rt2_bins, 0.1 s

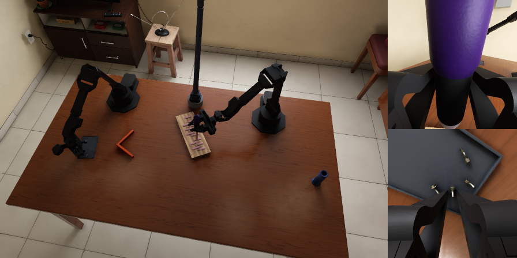R 488 -575 15, 1 0 -100, 75 66 1, 12. L 342 38 221, 54 -84 0, -84 -54 -1, 29. Camera 1114 200 1395, -54 -10 -83, -18 98 -1

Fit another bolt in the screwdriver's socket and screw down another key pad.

0 128 128 128 128 128 128 231 128 128 128 128 128 128 180
